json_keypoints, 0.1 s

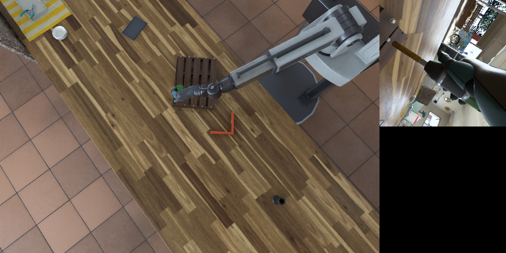R 795 -324 178, 12 -96 -26, 98 15 -11, 0, tips 65 96 78, 21 43 87, 5 34 82, -11 34 77, -28 41 73. Base. Camera 1005 122 1434, -11 -17 -98, -79 61 -2
{"arm": {"points": [780.7, -209.4, 209.2, 785.5, -325.8, 178.9, 805.1, -322.7, 176.7], "thumb": [65.3, 96.3, 78.1], "index": [21.2, 42.6, 87.2], "middle": [4.7, 34.0, 81.8], "ring": [-11.2, 33.7, 77.4], "little": [-27.8, 41.1, 73.2]}, "base": [0.0, 0.0, 0.000]}

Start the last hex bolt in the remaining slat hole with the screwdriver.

{"arm": {"points": [780.4, -209.3, 204.2, 785.1, -325.6, 173.3, 804.8, -322.5, 171.1], "thumb": [64.9, 95.5, 79.4], "index": [21.3, 40.4, 81.0], "middle": [5.0, 33.7, 73.9], "ring": [-11.4, 33.7, 71.9], "little": [-27.4, 40.5, 71.6]}}
